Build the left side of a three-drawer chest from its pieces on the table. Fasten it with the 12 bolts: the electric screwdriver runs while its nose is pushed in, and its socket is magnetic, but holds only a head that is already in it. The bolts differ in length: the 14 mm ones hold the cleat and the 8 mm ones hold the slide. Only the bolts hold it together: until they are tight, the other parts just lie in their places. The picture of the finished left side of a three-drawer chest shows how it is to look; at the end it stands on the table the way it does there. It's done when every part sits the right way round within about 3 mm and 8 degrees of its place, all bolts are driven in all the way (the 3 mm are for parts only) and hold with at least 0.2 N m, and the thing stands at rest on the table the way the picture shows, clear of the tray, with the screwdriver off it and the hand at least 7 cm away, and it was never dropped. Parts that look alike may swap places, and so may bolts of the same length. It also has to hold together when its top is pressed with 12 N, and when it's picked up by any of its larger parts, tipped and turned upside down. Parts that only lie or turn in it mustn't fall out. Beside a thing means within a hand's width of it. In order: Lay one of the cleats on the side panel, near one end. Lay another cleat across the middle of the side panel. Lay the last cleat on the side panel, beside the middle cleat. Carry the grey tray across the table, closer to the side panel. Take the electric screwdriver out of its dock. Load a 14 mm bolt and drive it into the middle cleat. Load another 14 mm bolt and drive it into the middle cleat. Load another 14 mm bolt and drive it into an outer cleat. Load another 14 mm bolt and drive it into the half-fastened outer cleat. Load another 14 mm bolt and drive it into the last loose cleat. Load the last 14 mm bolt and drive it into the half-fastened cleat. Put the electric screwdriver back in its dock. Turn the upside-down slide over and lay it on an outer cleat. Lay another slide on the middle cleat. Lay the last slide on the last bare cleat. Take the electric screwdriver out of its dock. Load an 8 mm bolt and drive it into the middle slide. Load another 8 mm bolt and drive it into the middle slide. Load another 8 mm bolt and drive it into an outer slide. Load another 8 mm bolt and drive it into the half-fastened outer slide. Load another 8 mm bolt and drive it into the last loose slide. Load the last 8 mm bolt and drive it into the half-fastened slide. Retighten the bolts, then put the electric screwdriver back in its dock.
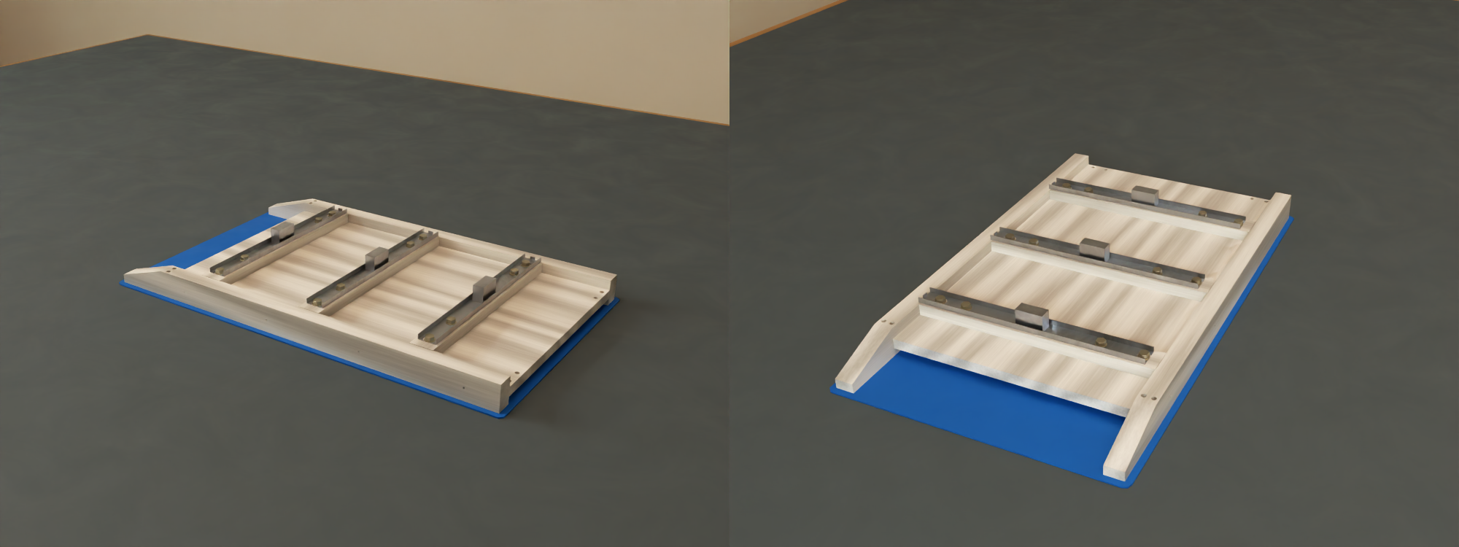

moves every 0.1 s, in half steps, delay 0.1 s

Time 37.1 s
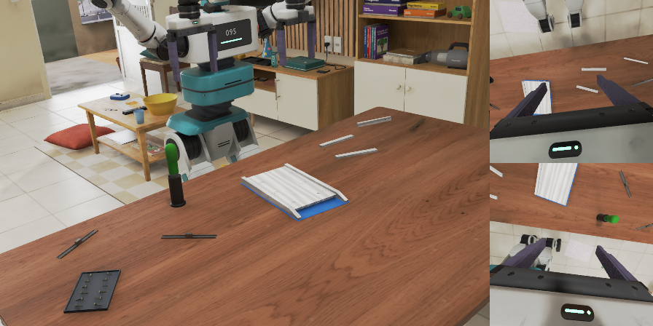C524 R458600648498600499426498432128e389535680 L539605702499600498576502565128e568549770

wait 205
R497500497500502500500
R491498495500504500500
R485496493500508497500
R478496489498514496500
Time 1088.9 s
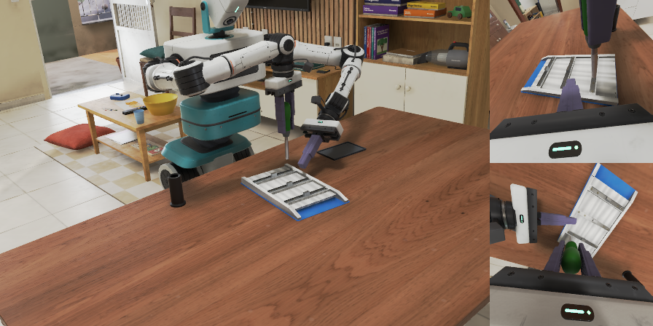C524 R524645639499600499438499421034e459590603 L535672633451555432425513565000e593616745

R411478463500520503500 L561484574504532451500
R410480465500520503500 L561486577507534451513
R412480466500520503500 L562488579508536452500e498460543
R411480463499522502500 L562486579509538455504
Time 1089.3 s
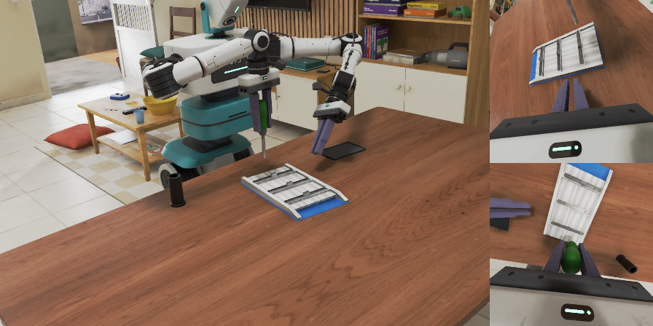C524 R504640631499600499427499432034e441589597 L549669650461574445451534580013e593607756

R411478463500522500500 L562486579510540456500
R411480463502520501500 L563484581512542458504
R412482466500520503500 L562482579513544462500
R412484466500522503500 L562482579517546464504
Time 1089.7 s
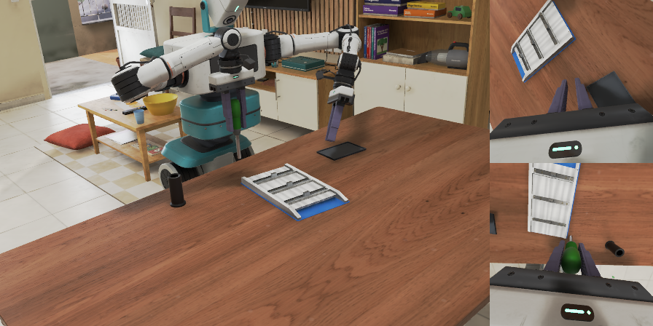C524 R484636623499600499417499444034e420590595 L562665667473588460490538592020e592600766

R412484466500522503500e401506522 L563482581518546466500
R411486463500520503500 L564482579520546467503e493482518
R413482464500520500500 L563480581520548470500
R414480463500520500500 L561480577523548472500
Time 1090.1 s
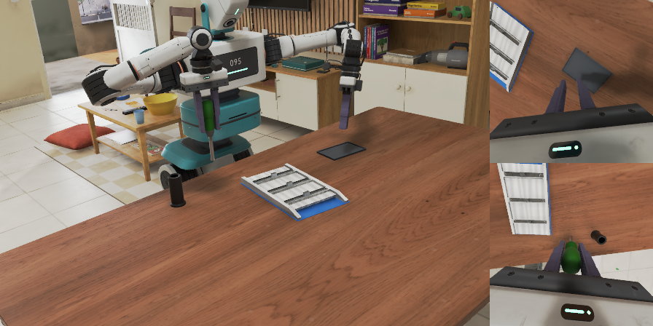C524 R465633615499600499409499458034e398592600 L576661684486597479530524592027e591598771

R416482464500520503500 L555486569522542477500
R423482465500520503500 L545488553518532484503
R442486473499516502500e450506532 L529492534512520492500
R460490482499510502500e466496526 L514496517507512495500
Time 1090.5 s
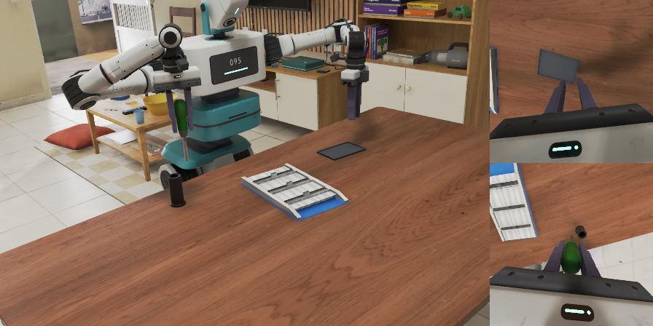C524 R447629607499600500404499472034e381596608 L587657698497600495557506582030e589596775

R469492487499506502500e472492524 L510498510505506497500
R473492488499506502500e475492521 L505498507504504498500
R476492491500506500500e479492519 L502498504
R484494494
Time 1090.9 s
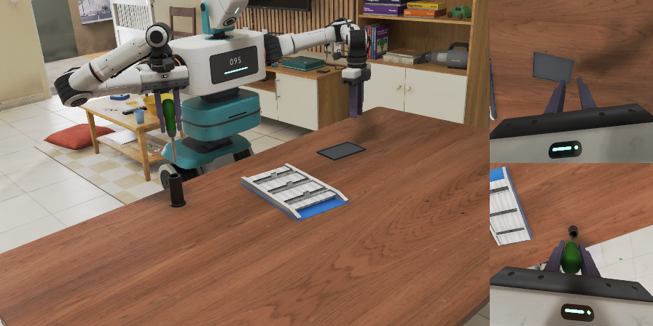C524 R440627605498600499403498477034e374595613 L589657700499600498561502579030e589595775

R493498496500502500500
R498498499
hold
hold
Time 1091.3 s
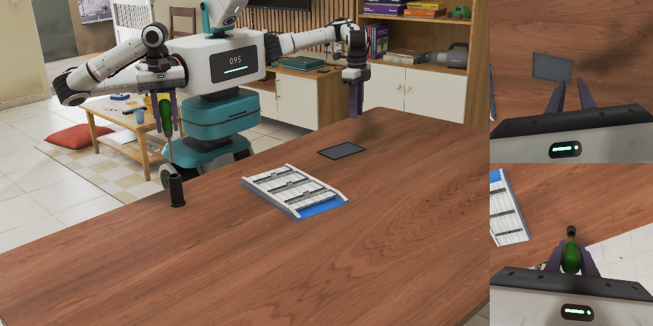C524 R438627604498600500402498479034e372595615 L589657700499600498561502579030e589595775

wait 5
R500500500
R500506500
R500516500
R499530502
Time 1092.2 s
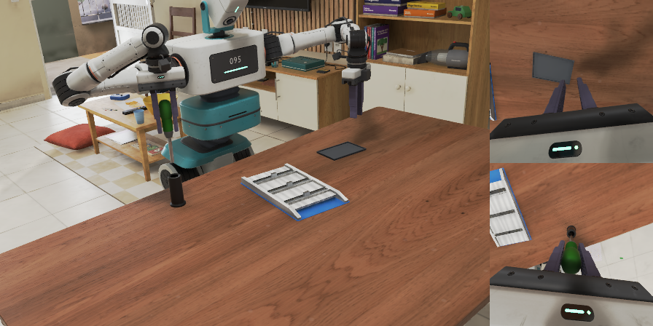C524 R439628604498600499402498479034e372595615 L589657700499600498561502579030e589595775

R499542504
R500548503
R499550502
R500550500
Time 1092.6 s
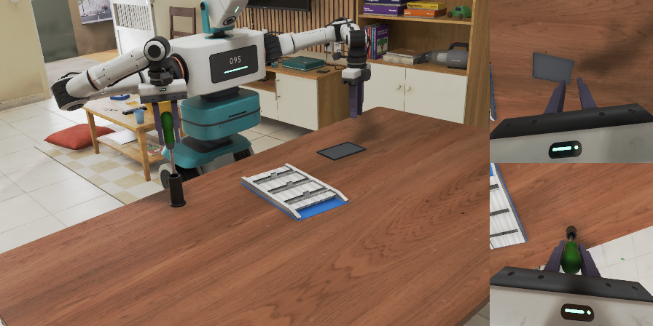C524 R438638604498600499402498479034e369598617 L589657700499600498561502579030e589595775

R500550500
R500550500
R500548500
R500544500
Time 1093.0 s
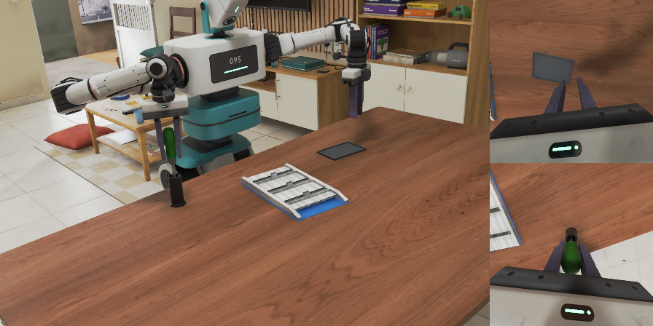C524 R438648605498600500402498479034e367602619 L589657700499600498561502579030e589595775

R500542500
R501532498
R501518498
R500508500
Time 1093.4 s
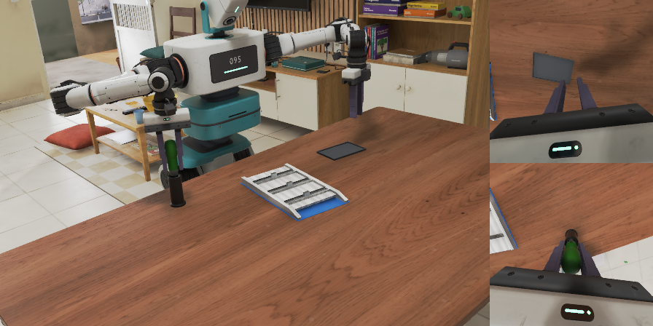C524 R438658604498600500402498479034e366604621 L589657700499600498561502579030e589595775

R500502500
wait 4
R500500500
R500504500
R500506500
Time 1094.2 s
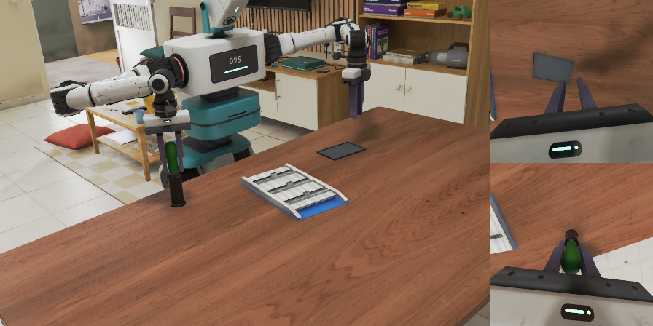C524 R439659604498600499402498479034e365604621 L589657700499600498561502579030e589595775

R499506502
R499508502
R500508503
R499510504
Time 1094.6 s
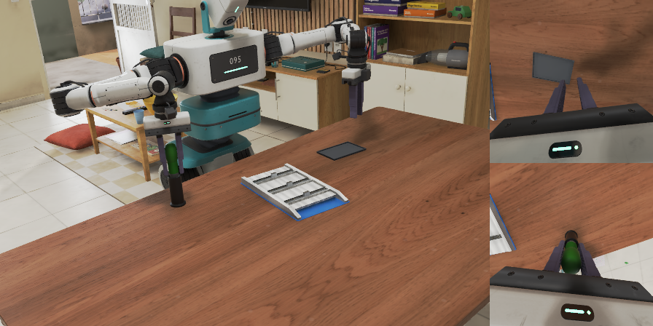C524 R438661604498600499402498479034e365604621 L589657700499600498561502579030e589595775

R499498502
hold
hold
hold
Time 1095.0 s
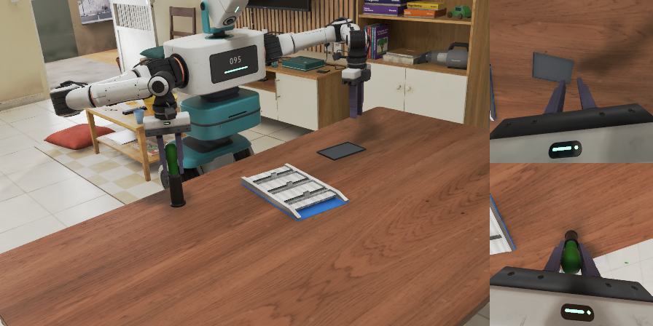C524 R438661604499600499402498479034e365604621 L589657700499600498561502579030e589595775

hold
hold
R500500503500500500527
R499500504502500501500
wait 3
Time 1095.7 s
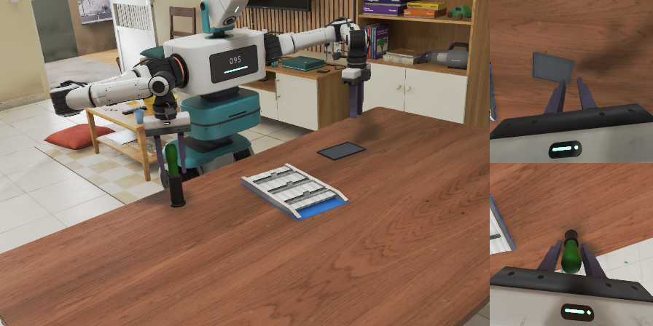C524 R438661604498600500402498479060e365604621 L589657700499600498561502579030e589595775

hold
hold
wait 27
R500496500
R500486500
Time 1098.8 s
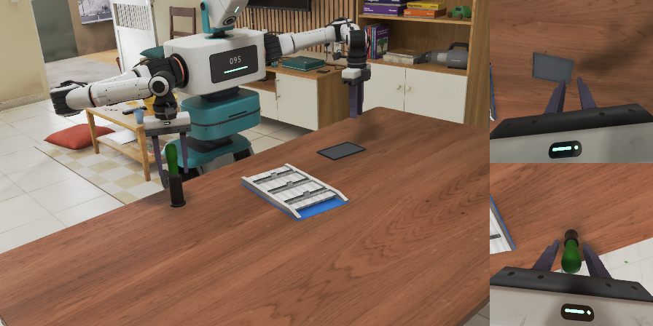C524 R438661604498600500402498479061e365604621 L589657700499600498561502579030e589595775

R500470500
R501452498
R501432498
R500414500
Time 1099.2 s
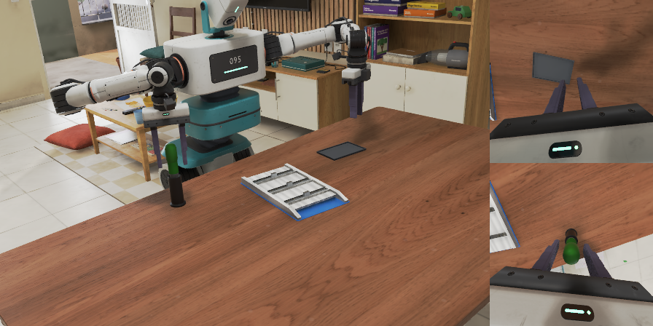C524 R439652604498600500402498479061e366603620 L589657700499600498561502579030e589595775

R499410502
R500420503
R500438503
R500460500
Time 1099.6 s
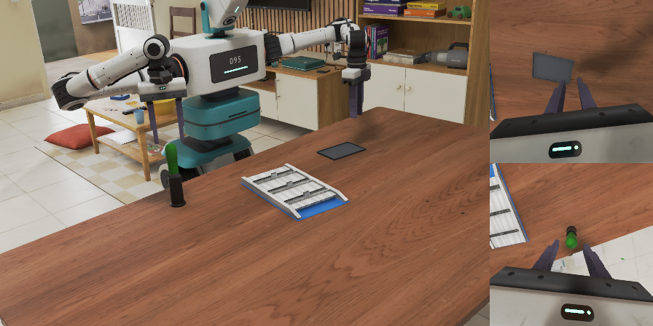C524 R438634605498600499402498479061e370598616 L589657700499600498561502579030e589595775

R500480500
R500492500
hold
hold
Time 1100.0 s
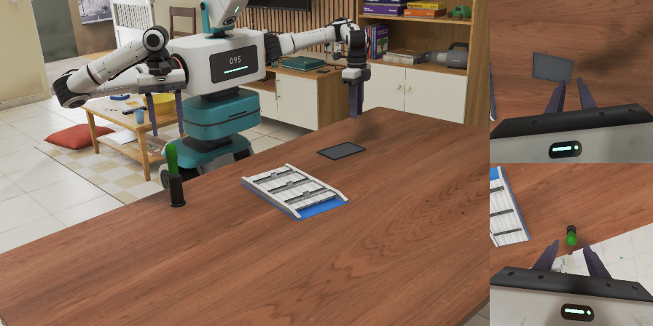C524 R438630605498600500402498479061e371596615 L589657700499600498561502579030e589595775

hold
hold
hold
hold
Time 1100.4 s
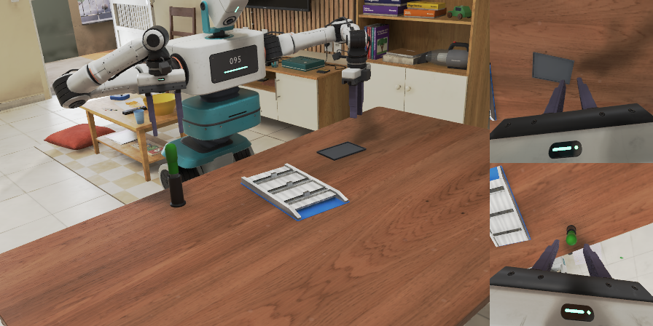C524 R438630605498600500402498479061e372596615 L589657700499600498561502579030e589595775

hold
hold
hold
hold
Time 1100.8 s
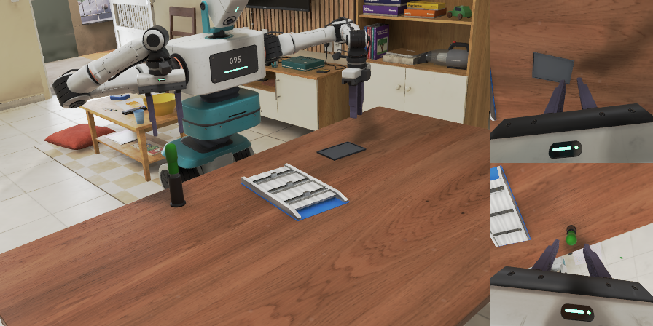C524 R438630605498600500402498479061e372596615 L589657700499600498561502579030e589595775

done
